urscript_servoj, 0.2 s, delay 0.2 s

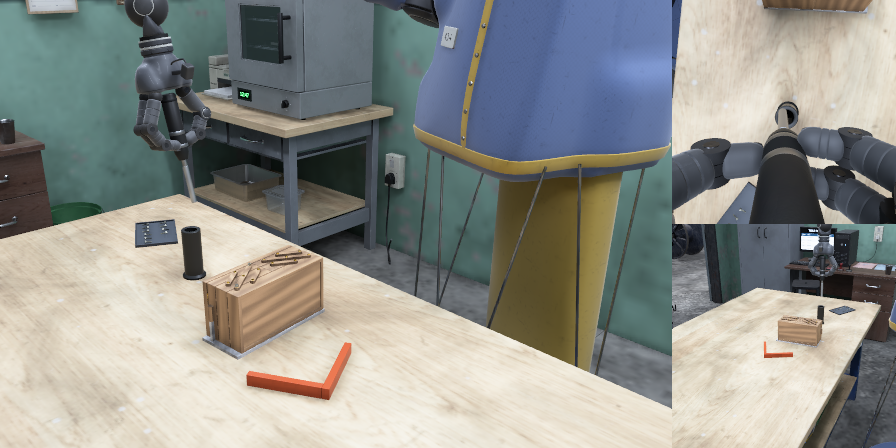R joints 113 35 -113 108 -71 23 138, 710 -132 273, -12 13 -98, 91 42 -5, 17, tips 0 -24 158, 15 18 159, -15 13 160. Torso joints 702. Base. Camera 939 1100 593, -39 -85 -37, -91 41 0
servoj([1.9688, 0.6192, -1.9653, 1.8904, -1.2308, 0.4048, 2.4124])
rq_move(227)
set_thumb([0.000, -0.024, 0.158])
set_index([0.015, 0.018, 0.159])
set_middle([-0.015, 0.013, 0.160])
set_torso([0.702])
set_base([0.000, 0.000, 0.0000])

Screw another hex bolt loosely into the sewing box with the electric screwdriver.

servoj([1.9926, 0.7229, -2.0103, 1.9094, -1.2817, 0.3507, 2.4705])
rq_move(251)
set_thumb([0.000, -0.010, 0.151])
set_index([0.015, 0.007, 0.155])
set_middle([-0.015, 0.005, 0.155])
set_torso([0.706])
